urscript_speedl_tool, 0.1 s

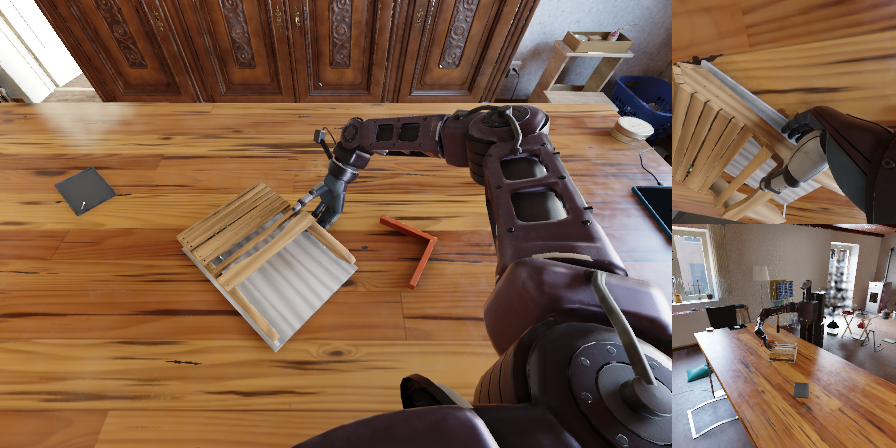R -72 491 387, -74 24 -63, 18 97 15, 63, tips 12 2 105, 18 78 105, 3 78 106, -10 78 102, -23 79 90. Base. Head -24 53. Camera 551, 0 80 60, 100 0 0

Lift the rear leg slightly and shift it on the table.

speedl(in_tool([-0.007, 0.002, 0.022, 0.00, 0.00, 0.00]), a=5)
rq_move(53)
set_thumb([0.000, 0.000, 0.000])
set_index([0.000, 0.000, 0.000])
set_middle([0.000, 0.000, 0.000])
set_ring([0.000, 0.000, 0.000])
set_little([0.000, 0.000, 0.000])
set_base([0.000, 0.000, 0.00])
set_head([0.00, 0.00])
